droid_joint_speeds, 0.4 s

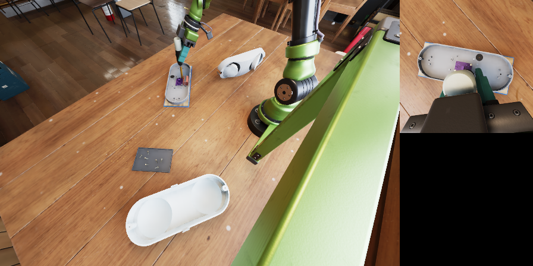R joints 25 28 24 96 6 55 -92, 489 38 144, 24 41 -88, 86 -51 0, 34. Camera 21 451 527, 30 -36 -88, -77 -64 0

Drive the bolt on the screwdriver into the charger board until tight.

[0.00, 0.00, 0.00, 0.00, 0.00, -0.01, 0.00, 1.00]
